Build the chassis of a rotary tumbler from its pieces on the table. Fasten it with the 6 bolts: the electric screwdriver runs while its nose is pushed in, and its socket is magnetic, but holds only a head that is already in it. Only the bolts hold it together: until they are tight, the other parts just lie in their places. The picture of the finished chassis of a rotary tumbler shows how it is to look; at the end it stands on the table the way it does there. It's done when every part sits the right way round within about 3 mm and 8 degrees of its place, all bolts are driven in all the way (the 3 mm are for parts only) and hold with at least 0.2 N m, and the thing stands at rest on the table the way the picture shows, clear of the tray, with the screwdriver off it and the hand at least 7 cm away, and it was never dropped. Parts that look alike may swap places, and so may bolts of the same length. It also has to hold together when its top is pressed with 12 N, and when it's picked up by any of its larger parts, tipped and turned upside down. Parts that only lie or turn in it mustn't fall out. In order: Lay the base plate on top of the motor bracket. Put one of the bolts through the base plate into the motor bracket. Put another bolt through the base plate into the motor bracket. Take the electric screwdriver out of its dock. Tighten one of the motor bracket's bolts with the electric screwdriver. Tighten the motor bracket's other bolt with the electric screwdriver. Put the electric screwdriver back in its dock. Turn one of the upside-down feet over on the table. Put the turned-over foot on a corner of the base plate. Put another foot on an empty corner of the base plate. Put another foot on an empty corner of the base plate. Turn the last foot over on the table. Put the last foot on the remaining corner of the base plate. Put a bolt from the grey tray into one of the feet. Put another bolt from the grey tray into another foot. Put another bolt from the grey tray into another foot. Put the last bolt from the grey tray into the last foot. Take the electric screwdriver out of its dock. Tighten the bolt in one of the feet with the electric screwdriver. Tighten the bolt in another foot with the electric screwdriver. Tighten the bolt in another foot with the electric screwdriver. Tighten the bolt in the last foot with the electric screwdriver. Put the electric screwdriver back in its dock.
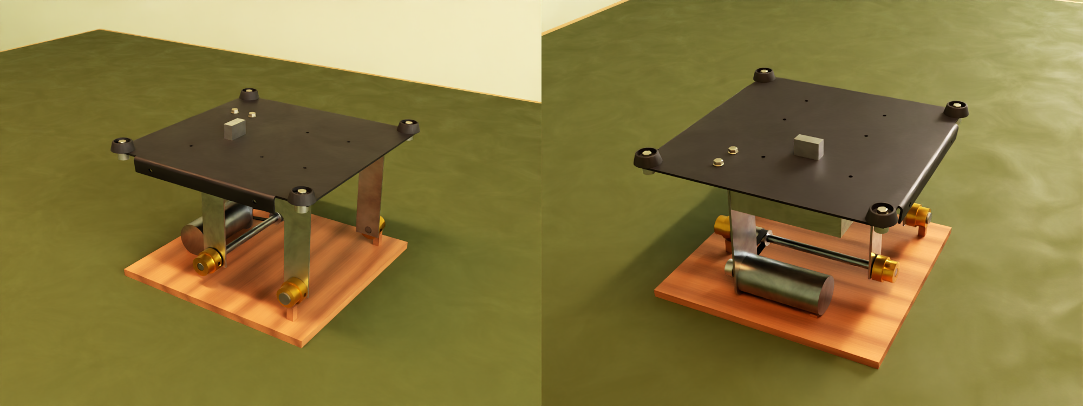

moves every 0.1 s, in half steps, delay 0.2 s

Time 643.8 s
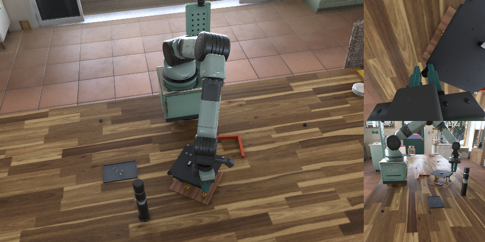C544 R512772442500600500482500598018e520658502

R500504500
hold
hold
hold
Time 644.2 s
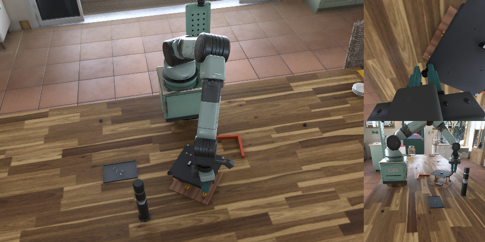C544 R512774442500600500482500598018e520658501

hold
hold
R500502500
hold
R500500500
R500500500500500502515
R500500500500500502509
R500500500500500500500
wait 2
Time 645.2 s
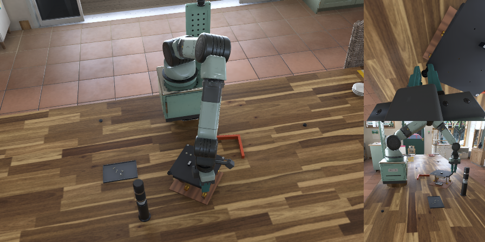C544 R512774442500600500482500598025e520659501

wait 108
R504492500
R510478503500498500500
R531472509500490500503
R563480517500482500500
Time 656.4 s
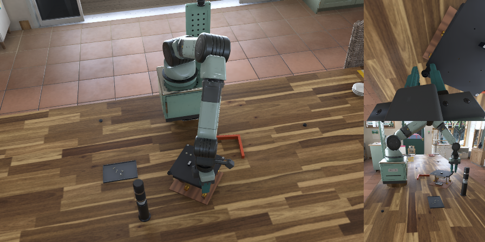C544 R513772443500600500481500598027e521657503

R588492523500476500500
R600502526500474500500
R604508527500472500500
R600512526500472500500
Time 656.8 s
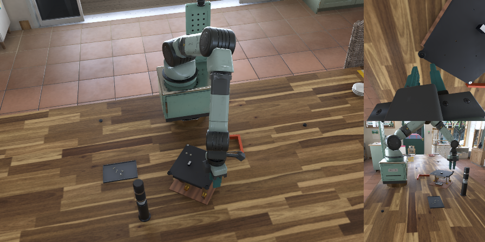C544 R528769446500600500467500595027e528655508

R602514531500472500500
R601514535500472500500
R597514538500472500500
R597514542500472498500
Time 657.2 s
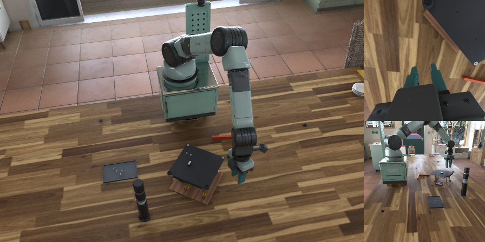C544 R550771453500600500448500586030e538658512

R593514546500472498500
R596516552500472500500
R588516553500472500500
R587516559500472500500
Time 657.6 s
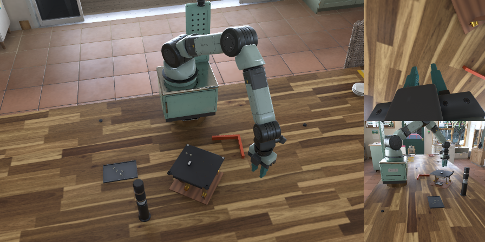C544 R572775462500600500431501572030e548661518

R585514563500472500500
R581516567500474500500
R582516573500474498500
R576514573500474498500
